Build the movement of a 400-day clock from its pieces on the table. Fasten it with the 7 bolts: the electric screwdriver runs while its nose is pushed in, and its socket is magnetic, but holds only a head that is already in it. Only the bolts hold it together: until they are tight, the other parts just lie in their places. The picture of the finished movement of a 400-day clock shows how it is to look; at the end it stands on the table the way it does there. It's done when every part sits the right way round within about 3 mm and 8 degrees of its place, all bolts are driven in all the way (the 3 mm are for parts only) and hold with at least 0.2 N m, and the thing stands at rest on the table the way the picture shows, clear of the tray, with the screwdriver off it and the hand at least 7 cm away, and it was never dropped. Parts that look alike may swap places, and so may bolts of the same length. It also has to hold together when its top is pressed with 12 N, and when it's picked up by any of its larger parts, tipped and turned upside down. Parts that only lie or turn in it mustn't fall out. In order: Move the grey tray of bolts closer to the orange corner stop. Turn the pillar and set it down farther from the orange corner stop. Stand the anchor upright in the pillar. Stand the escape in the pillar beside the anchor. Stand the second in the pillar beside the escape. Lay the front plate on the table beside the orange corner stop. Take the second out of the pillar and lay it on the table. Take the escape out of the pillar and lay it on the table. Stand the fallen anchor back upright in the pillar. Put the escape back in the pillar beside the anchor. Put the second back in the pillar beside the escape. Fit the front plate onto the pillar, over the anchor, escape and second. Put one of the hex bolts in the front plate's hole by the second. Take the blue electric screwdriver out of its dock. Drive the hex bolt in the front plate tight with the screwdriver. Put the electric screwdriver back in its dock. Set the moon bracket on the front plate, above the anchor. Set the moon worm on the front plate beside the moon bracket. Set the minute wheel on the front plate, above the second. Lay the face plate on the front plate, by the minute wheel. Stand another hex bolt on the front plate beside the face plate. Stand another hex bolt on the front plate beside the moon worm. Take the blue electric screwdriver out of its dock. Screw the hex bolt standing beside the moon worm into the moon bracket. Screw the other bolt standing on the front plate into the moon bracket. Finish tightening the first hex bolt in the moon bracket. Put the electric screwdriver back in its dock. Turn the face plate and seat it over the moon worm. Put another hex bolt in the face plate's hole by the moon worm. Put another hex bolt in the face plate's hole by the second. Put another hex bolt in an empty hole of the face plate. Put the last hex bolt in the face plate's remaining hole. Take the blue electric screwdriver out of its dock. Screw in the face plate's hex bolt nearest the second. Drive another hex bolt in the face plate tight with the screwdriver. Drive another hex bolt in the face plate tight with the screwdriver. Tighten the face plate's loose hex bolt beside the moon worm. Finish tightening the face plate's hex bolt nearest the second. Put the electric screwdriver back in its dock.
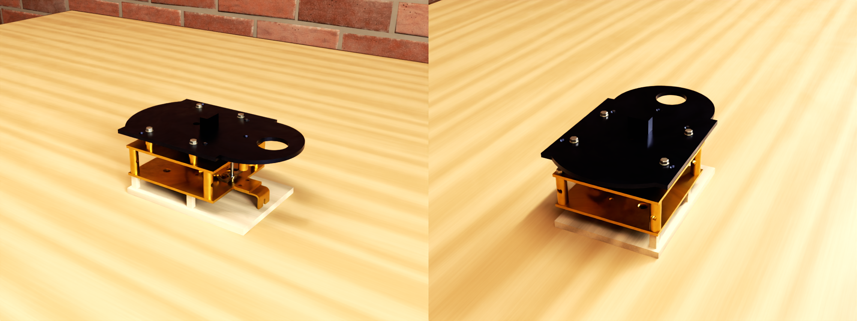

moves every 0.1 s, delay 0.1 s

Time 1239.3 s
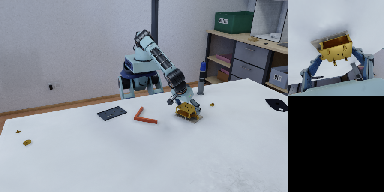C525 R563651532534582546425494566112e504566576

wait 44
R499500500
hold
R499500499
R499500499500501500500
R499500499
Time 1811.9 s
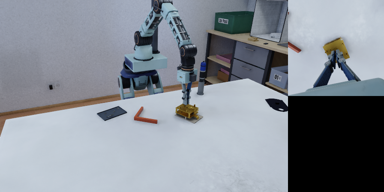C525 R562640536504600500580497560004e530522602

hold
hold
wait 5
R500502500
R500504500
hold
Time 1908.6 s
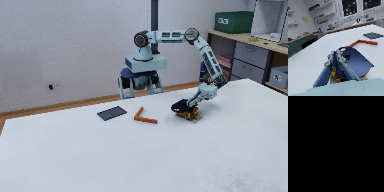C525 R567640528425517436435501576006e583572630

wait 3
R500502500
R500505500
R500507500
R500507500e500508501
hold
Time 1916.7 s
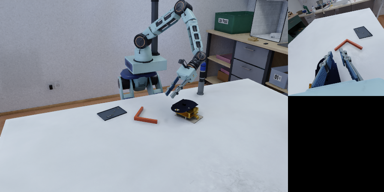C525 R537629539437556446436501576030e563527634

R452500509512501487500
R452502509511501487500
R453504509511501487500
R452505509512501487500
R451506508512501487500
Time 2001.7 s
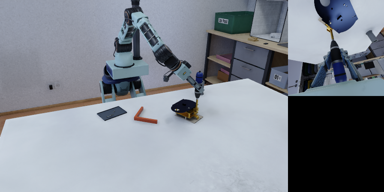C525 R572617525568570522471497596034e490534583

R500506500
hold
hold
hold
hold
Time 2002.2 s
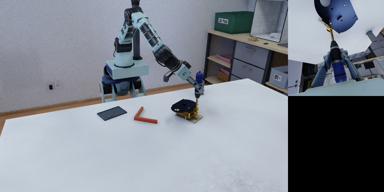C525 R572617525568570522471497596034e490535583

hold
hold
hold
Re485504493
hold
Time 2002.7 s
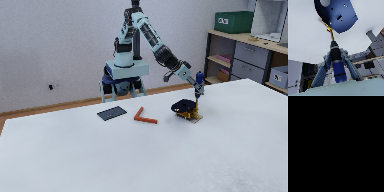C525 R572617525567570522471497596034e490535583

R499504500
hold
R500501501
R500499501
R500498501
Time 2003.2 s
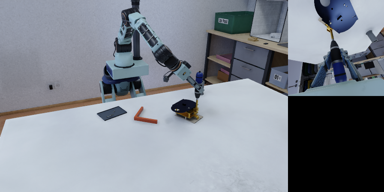C525 R572617525568570522471498596034e486535581

R500495500
R500491500
R500488501
R499491501
R499494500
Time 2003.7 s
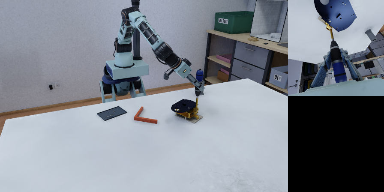C525 R572614526567570523471497596034e486534582

hold
hold
R500499500
hold
hold
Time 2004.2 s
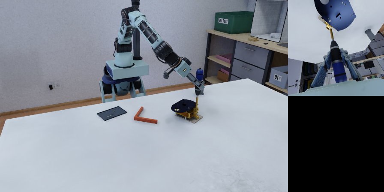C525 R572613525567570523471497596034e486534582

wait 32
R497498500
R494496500
R488494500
R484493500
R482494499
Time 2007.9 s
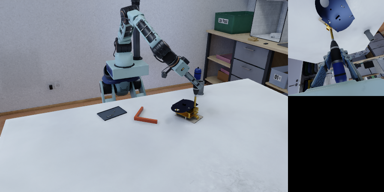C525 R569612525568570523471497596034e484532583

R483494499499499500500
R488495500
R492497500
hold
R499499500
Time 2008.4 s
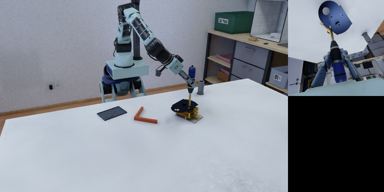C525 R562609525567570522470498595034e480530584

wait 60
R500500500
R500501500
R499503500
R499504500
R499504500
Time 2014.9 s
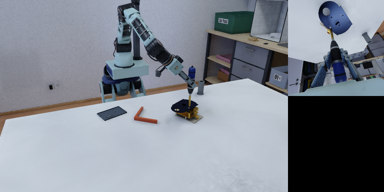C525 R562610525567570522470498595034e480530584

R499502500
hold
hold
hold
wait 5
R500499499
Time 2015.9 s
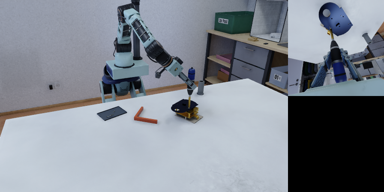C525 R561612525567570522470498595034e480531584

R501499499501500501500
hold
hold
hold
hold
hold
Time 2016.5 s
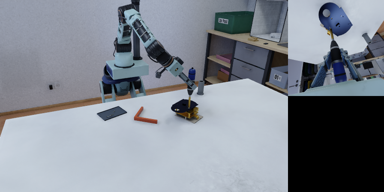C525 R562612525567571523470497595034e481531583

hold
R499498499
R498498499500500498500
R497499500500500497500
hold
R498499500
hold
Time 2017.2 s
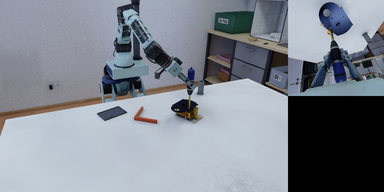C525 R561612524569569523470498595034e479531583

hold
hold
hold
R501499501499500501500
R502499503498500502500
R502498503
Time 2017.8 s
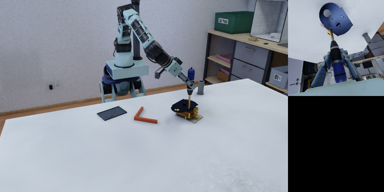C525 R561612525568570522470498595034e480531583

R501498502499500500500
R500499500
hold
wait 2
R500499499
R500499498502500501500
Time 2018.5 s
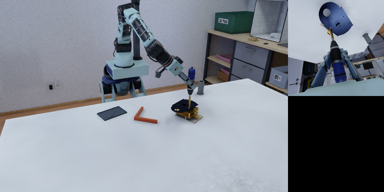C525 R562612525567571521470499595034e480530584

R500500497503500501500
hold
hold
hold
hold
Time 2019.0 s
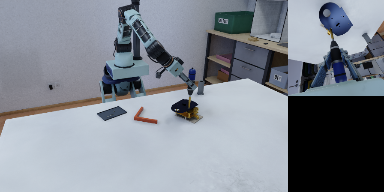C525 R562612524567571523470497595034e481532583

hold
hold
hold
R500501500
R500502500
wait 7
R500501500
R500503500
R500506500
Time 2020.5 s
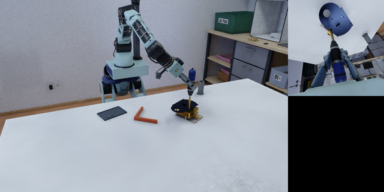C525 R562613524567571523470497595034e481532583

hold
hold
R500504500
R500504500
R500505500
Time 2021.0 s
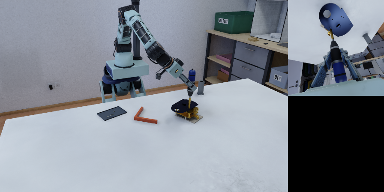C525 R562613524567571523470497595034e481532582

hold
hold
hold
hold
hold
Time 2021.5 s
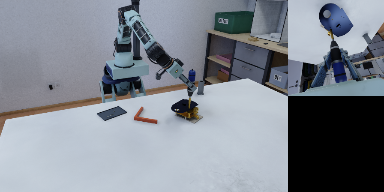C525 R562614524567571523470497595034e481533582

hold
Re493503496
hold
hold
R500502500
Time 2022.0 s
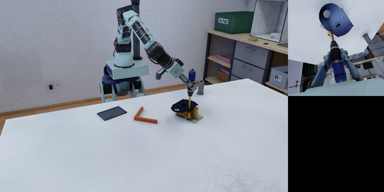C525 R562614524567571523470497595034e479533582

R500499500
R500494500
R500489500
R500486501
R500489501
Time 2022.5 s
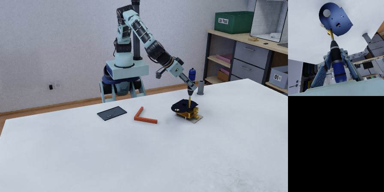C525 R562611524567571523470496595034e479532582

hold
hold
hold
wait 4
R499498500
hold
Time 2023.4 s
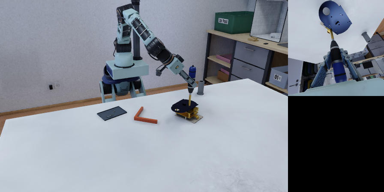C525 R562609524567571523470497595034e479531583

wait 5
R500499500
R503499500
R507500500
R512501499499500499500
R514503498
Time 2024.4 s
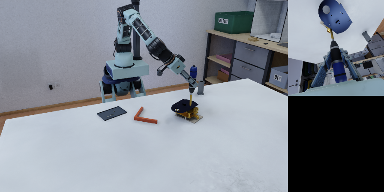C525 R564609524567571523470497595034e480532583

R513505498
R511506499
R506504499499501499500
R501503500
R499501500
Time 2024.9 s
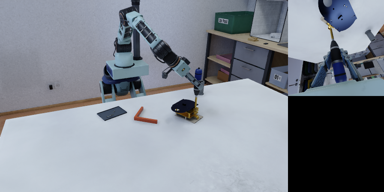C525 R570612523568570522471498596034e483534581

hold
hold
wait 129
R499500500
R499501500
R500502500
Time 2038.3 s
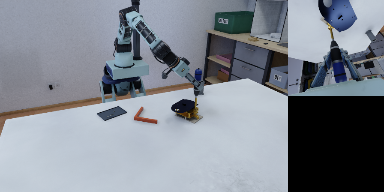C525 R570612523568570522471498596034e483534581

R500502500
R500502500
R499501500
hold
hold
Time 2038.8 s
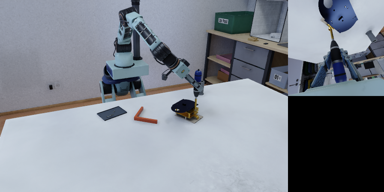C525 R570614523568570522471498596034e483535581

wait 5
R500499501
R500499502499500500500
hold
hold
hold
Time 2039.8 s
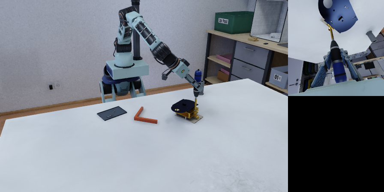C525 R570614524568571521471499596034e482534581

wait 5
R500501500
R500503500
R500505500e500507500
R499504500
R499502500
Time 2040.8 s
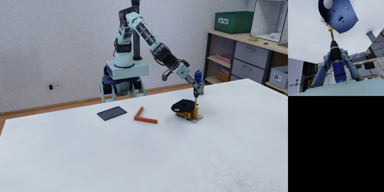C525 R570616524568571521471499596034e482536581

R500499500
hold
hold
hold
hold
hold
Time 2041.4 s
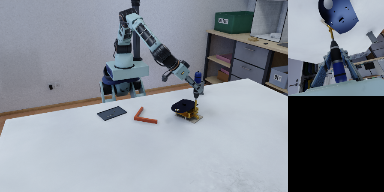C525 R570616524568571521471499596034e482536581

hold
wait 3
R500502500
R500504500
R500506500
R500506500
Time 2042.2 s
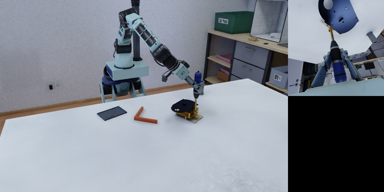C525 R570616524568571521471499596034e483537581

hold
hold
R500505500
hold
R500505500
